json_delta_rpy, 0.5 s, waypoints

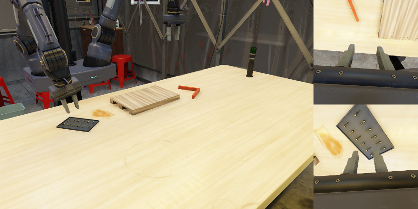R 472 -175 82, -18 20 -96, 3 -98 -21, 31. L 399 451 302, 0 0 -100, 1 -100 0, 48. Base. Camera 1380 -455 477, -72 57 -40, 63 78 0

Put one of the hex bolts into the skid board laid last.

{"right": {"position": {"x": 0.2, "y": 1.7, "z": -21.8}, "rotation": {"roll": -1.6, "pitch": 19.3, "yaw": -30.3}, "grip": 0.11}, "left": {"position": {"x": -0.1, "y": 0.1, "z": 0.0}}}
